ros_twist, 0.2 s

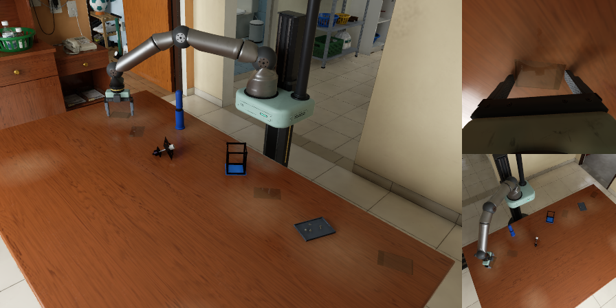R 528 -495 12, 0 0 -100, -81 58 0, 106. Base. Camera 1292 1105 848, -59 -61 -53, -73 68 4

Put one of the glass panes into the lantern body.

twist: {linear: {x: 0.000, y: 0.000, z: 0.000}, angular: {x: -0.01, y: 0.02, z: 0.65}}
gripper: {position: 0.106}
cmd_vel: {linear: {x: 0.000, y: 0.000}, angular: {z: 0.00}}
